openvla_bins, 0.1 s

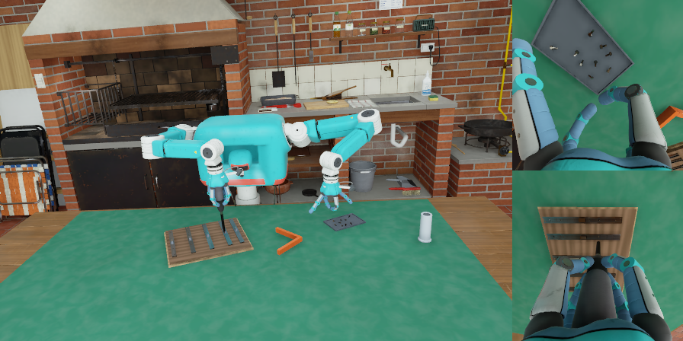R -138 121 1512, 11 92 37, -48 37 -80, 22, tips 0 -17 123, 16 0 123, 0 19 122, -19 0 123. L 312 162 1630, 6 94 33, 35 29 -89, 9, tips 0 11 111, 96 0 108, 0 -11 111, -94 0 111. Base. Camera 1543, -7 -94 -33

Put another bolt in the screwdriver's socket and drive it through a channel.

128 128 128 128 128 128 15 128 128 128 128 128 128 128 128 128 128 128 128 142 127 134 126 100 117 19 128 128 128 128 128 128 128 128 128 128 128 128 128 128 128
